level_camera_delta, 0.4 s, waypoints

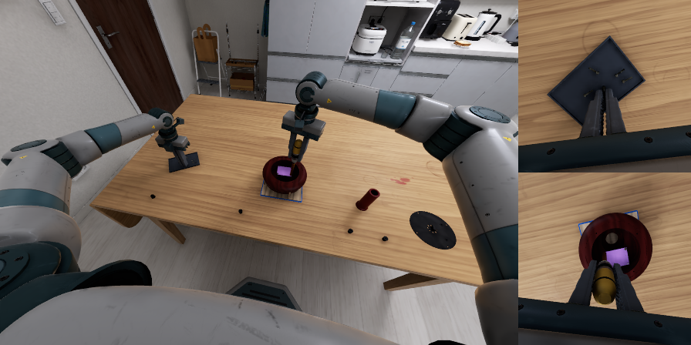R 141 483 470, -1 100 -1, -85 0 53, 29. L -378 650 580, 1 100 0, 98 -1 -22, 5. Base. Camera 1425, 0 78 63, 100 0 0

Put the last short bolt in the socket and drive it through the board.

R500499500500500500490 L501500503500500500502 B500500500
